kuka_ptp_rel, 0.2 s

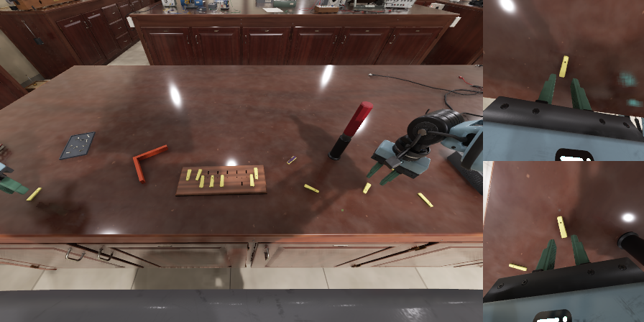R joints 132 65 -120 92 -85 71 -111, 511 -449 53, 0 0 -100, 70 71 0, 30. L joints 115 72 -100 50 -82 78 -26, 467 702 55, 0 0 -100, -5 -100 0, 30. Torso joints 367. Base. Head 0 50. Camera 205 0 504, 64 0 -77, 0 -100 0

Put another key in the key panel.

R: PTP_REL {A1 -1.40, A2 -0.28, A3 -0.12, A4 -0.19, A5 -0.49, A6 -1.40, A7 0.25}
